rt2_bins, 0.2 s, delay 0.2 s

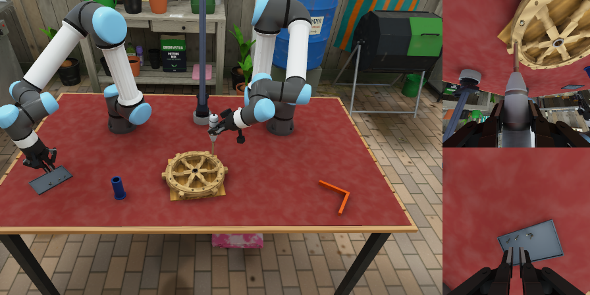R 474 -616 97, -10 15 -98, 41 -89 -17, 10. L 350 60 209, -44 -62 -65, 81 -58 1, 37. Camera 1388 25 1001, -76 5 -65, 3 100 4

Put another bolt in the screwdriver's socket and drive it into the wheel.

0 126 123 114 118 123 110 225 128 128 128 128 128 128 174
